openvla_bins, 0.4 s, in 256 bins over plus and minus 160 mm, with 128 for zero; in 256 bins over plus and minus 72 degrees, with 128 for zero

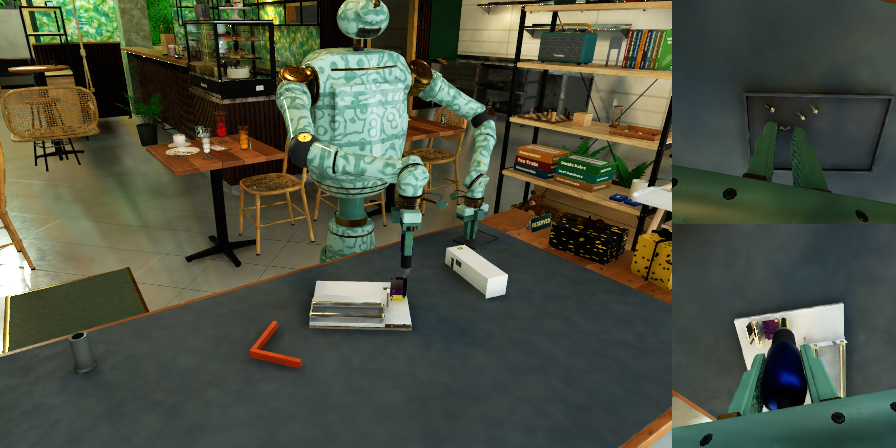R 192 64 1289, 0 92 39, 3 39 -92, 35. L 491 43 1745, 0 92 39, 89 -18 42, 17. Base. Camera 1505, 0 -92 -39

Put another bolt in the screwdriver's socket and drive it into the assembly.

127 131 129 128 128 128 56 127 133 131 128 128 128 39 128 128 128
